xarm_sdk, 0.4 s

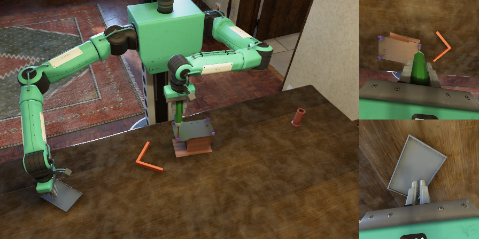R 551 -657 44, -1 1 -100, 98 -19 -1, 5. L 521 -111 301, -1 0 -100, -9 -100 0, 29. Camera 1303 -425 1096, -65 27 -71, 36 93 2
right.set_servo_cartesian([551.4, -656.9, 43.5, -179.6, -0.4, 78.9])
right.set_gripper_position(41)
left.set_servo_cartesian([521.0, -111.4, 301.4, 179.9, 0.6, -5.3])
left.set_gripper_position(224)

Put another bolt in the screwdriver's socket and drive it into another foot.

right.set_servo_cartesian([551.4, -656.9, 43.6, -179.6, -0.4, 78.9])
right.set_gripper_position(59)
left.set_servo_cartesian([522.9, -110.5, 300.4, 179.9, 0.5, -5.3])
left.set_gripper_position(9)
